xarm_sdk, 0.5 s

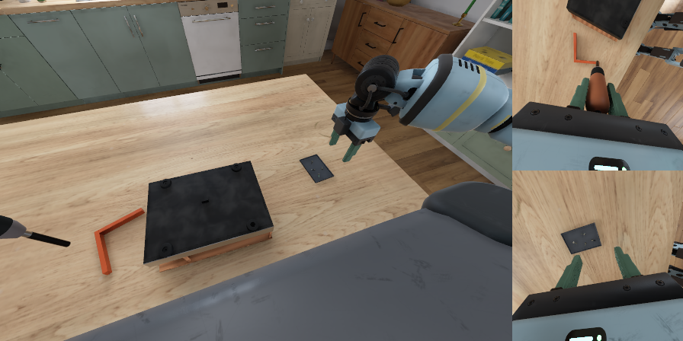R 461 -377 155, -1 0 -100, -100 0 1, 60. L 400 326 343, 0 -13 -99, -99 -17 2, 32. Base. Head -18 53. Camera 180 -23 554, 57 -19 -80, -32 -95 0
right.set_servo_cartesian([461.3, -376.9, 155.4, 179.7, 0.1, -90.2])
right.set_gripper_position(462)
left.set_servo_cartesian([400.1, 325.7, 343.2, 178.7, -7.5, -80.1])
left.set_gripper_position(246)
base.move(0.0, 0.0, 0.0)
head.move(-18.4, 53.0)

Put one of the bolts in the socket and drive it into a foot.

right.set_servo_cartesian([515.0, -392.9, 112.6, 180.0, 0.0, -90.3])
left.set_servo_cartesian([392.7, 200.8, 356.2, 177.1, -17.4, -79.8])
left.set_gripper_position(0)
base.move(0.0, 0.1, 0.0)
head.move(-18.2, 53.0)
